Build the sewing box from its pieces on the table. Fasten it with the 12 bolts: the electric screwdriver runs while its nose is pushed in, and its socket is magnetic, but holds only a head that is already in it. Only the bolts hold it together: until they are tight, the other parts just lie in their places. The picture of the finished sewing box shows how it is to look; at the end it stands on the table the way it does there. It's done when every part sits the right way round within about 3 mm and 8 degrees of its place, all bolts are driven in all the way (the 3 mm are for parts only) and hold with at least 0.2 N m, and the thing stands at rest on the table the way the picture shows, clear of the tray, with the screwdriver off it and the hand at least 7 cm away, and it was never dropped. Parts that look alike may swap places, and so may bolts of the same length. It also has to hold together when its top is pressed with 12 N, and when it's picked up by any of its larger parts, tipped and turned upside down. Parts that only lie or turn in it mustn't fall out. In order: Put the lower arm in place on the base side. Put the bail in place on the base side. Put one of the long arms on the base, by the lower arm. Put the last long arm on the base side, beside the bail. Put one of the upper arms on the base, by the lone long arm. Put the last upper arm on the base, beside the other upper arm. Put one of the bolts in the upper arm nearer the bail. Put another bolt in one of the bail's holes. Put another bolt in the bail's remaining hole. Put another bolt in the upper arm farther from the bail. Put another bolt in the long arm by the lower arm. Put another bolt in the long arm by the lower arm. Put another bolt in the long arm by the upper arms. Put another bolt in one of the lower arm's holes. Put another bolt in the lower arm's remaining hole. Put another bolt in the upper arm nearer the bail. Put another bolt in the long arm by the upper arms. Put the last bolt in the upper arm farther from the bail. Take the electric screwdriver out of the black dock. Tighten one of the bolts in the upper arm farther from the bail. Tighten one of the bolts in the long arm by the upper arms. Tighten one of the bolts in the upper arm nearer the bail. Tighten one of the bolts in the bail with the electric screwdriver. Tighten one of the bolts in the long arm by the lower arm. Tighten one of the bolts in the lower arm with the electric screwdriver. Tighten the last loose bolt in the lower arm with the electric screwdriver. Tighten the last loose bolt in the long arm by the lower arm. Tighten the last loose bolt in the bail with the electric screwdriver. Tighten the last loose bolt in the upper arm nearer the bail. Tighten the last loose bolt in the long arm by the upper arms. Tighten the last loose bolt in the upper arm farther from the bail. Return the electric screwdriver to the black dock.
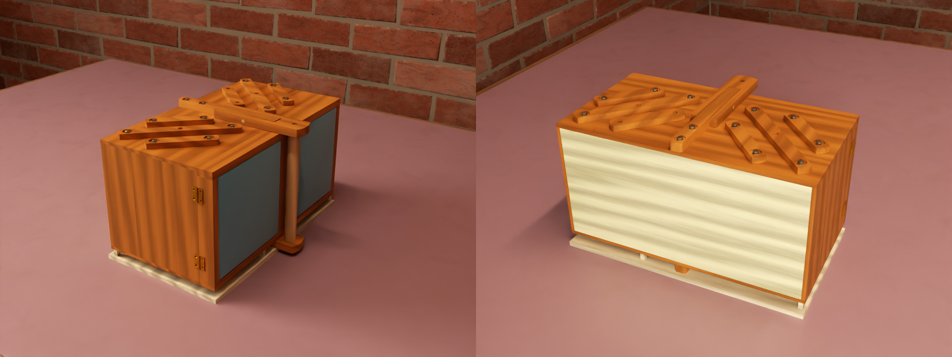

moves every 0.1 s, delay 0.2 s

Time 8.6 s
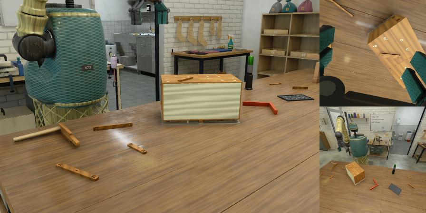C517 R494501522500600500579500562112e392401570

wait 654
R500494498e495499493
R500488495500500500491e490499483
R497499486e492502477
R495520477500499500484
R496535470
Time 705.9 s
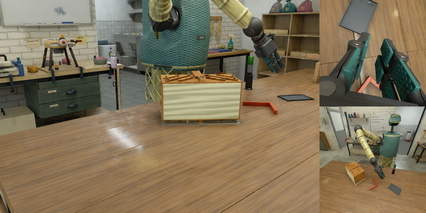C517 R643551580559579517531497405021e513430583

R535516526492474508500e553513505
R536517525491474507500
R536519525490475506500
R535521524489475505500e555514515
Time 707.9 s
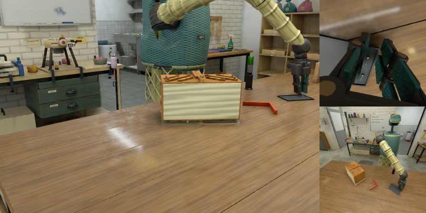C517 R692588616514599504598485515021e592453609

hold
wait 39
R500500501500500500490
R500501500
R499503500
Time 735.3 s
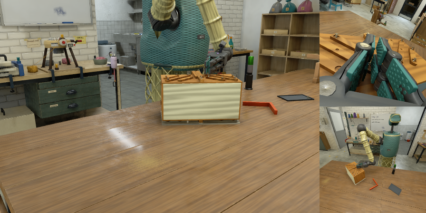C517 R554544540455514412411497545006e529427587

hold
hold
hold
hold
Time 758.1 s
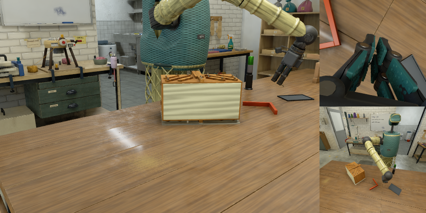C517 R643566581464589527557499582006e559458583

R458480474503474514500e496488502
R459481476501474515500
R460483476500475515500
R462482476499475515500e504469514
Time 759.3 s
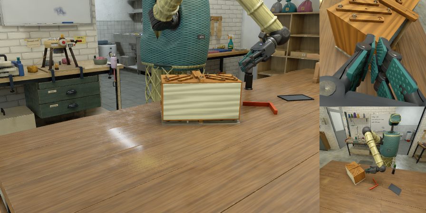C517 R592543550425549456452506588006e551431592

R462485487488476510500
R463486488488478508500e489479509
R468491490490481506500
R476499492492486505500
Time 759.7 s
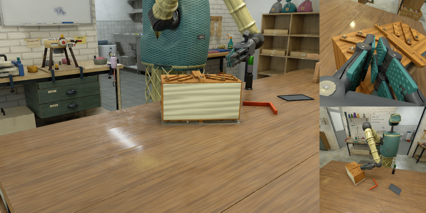C517 R576537544440528425424508564006e546420597

R486508496495492503500e502505498
R495512500
R499510501
R501506501
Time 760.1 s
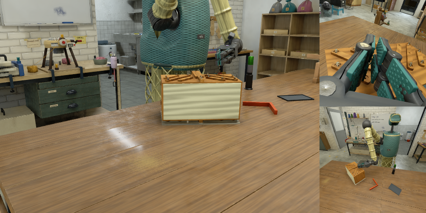C517 R565536541456515411411508546006e544417598

hold
hold
hold
hold
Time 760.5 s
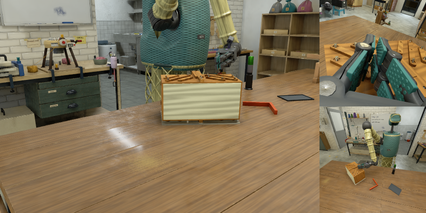C517 R565540541456514411411509545006e545420596

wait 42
R501501501
R502503501
R502504501
R501503501
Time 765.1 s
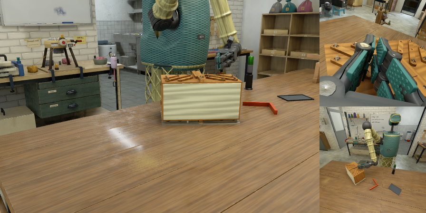C517 R565540541456515411411509545006e545420596

R500502500
R500501500
R501501500
R501502500
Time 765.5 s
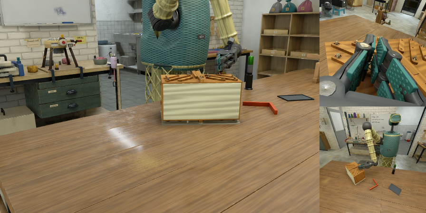C517 R566541541456514411411509546006e547421596

hold
R500502500
R500500500
hold
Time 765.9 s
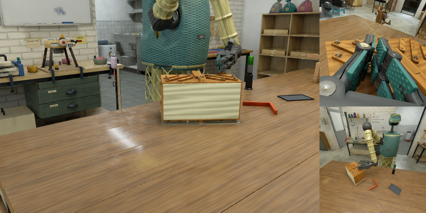C517 R566542541456514411411509545006e547422596

hold
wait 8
R500500501
R499501501
R499501500
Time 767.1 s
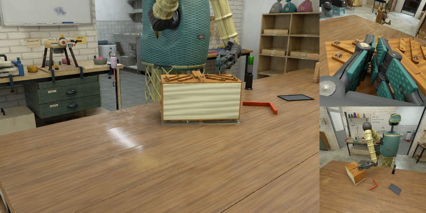C517 R566542541456514411411509545006e547422596

R499502499
R500501499
R501501499
R501501500500499500500
hold
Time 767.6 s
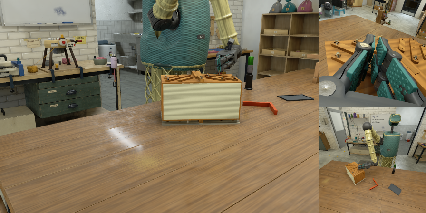C517 R566542541456514411411509545006e547422596

hold
R500501501
hold
R500501500
hold
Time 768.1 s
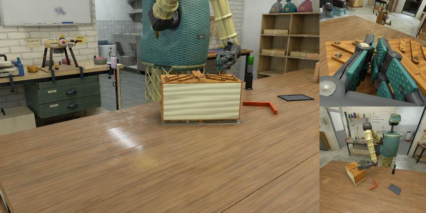C517 R566542541457514411411509545006e548422596

hold
hold
hold
hold
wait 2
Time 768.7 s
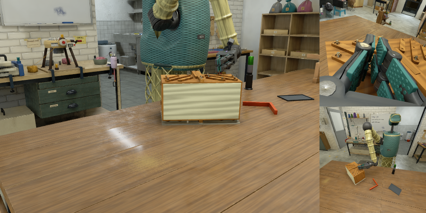C517 R566542541457514411411509545006e548422596

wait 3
R500500500
R500498500
R500497500
hold
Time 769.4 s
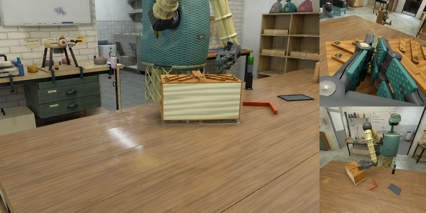C517 R566542541457514411411509545006e547421596

hold
R500501500
hold
R500502501
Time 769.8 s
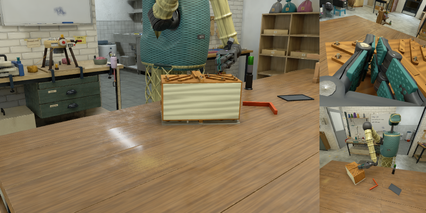C517 R566541541457514411411509545006e547421597

hold
hold
R500501500
hold
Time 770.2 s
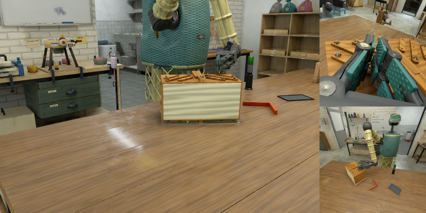C517 R565542541457514411411509545006e547421596

R500500500
hold
hold
hold
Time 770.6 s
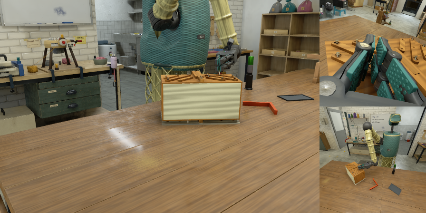C517 R565542541457514411411509545006e548421596

hold
hold
hold
hold
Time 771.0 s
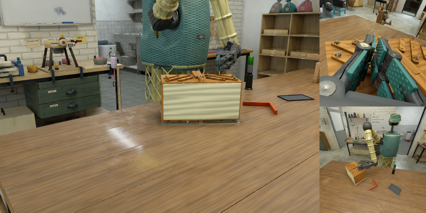C517 R565542541457514411411509545006e548421596

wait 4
R499501500
hold
R500501500
hold
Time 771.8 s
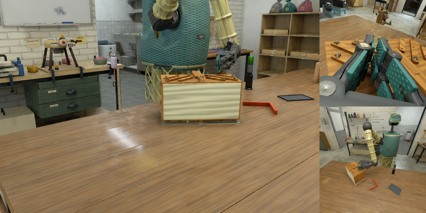C517 R565542541457514411411509545006e548421596

R501501500
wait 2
R500501501
hold
R500501500
hold
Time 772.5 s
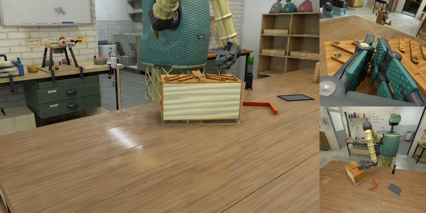C517 R565542541457514411411509545006e548421596

R501501499
hold
hold
hold
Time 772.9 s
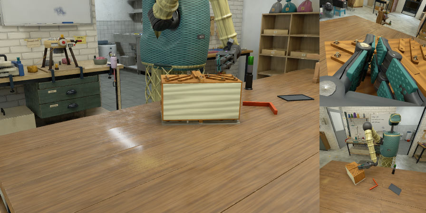C517 R565542541457514411411509545006e548421596

hold
hold
hold
hold
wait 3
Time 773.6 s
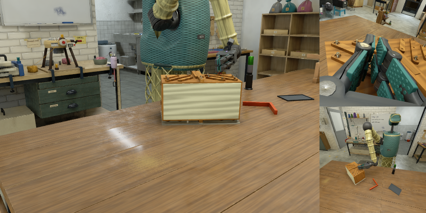C517 R565542541457514411411509545006e548421596

R500499500
R501498500
R501497500
hold
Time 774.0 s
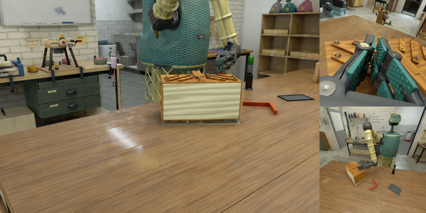C517 R565542541457514411411509545006e548421596

R500501501
hold
R500502500
R500501500
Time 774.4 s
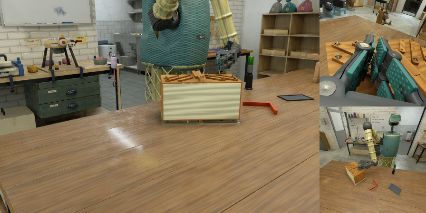C517 R566541541457514411411509545006e548421597

R500502500
hold
R500500500
hold
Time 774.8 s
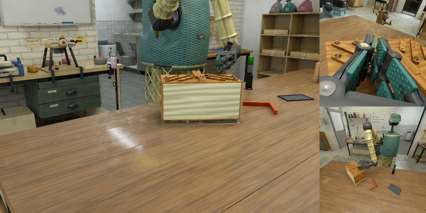C517 R566542541457514411411509545006e548421597

hold
hold
hold
hold
hold
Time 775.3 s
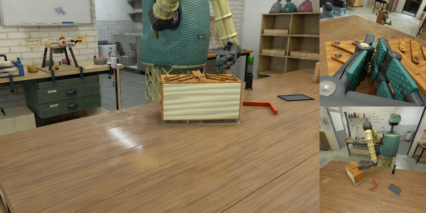C517 R565542541457514411411509545006e548421597

hold
hold
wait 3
R500501501
hold
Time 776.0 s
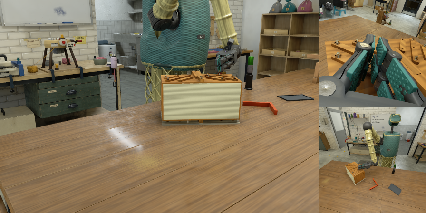C517 R565542541457514411411509545006e548421597

R500501500
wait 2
R501501500
hold
R501501501
